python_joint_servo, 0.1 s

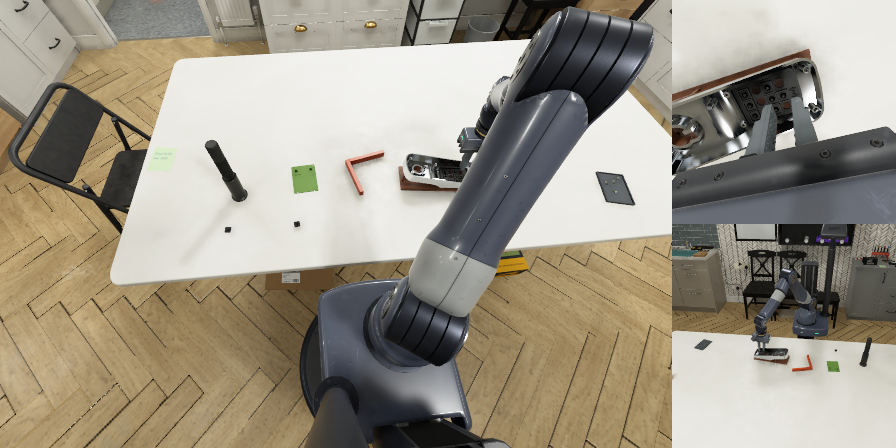R joints 33 46 76 -3 58 -24, 481 -289 69, -2 -4 -100, -12 -99 5, 20. Torso joints 430. Base. Camera 5 146 676, 46 -4 -88, -10 -100 0
arm.servo_j([0.578, 0.807, 1.332, -0.059, 1.004, -0.423])
arm.gripper.move(0.020)
torso.move(0.430)
base.move(0.000, 0.000, 0.000)

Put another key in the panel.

arm.servo_j([0.571, 0.767, 1.325, -0.058, 1.053, -0.411])
arm.gripper.move(0.024)
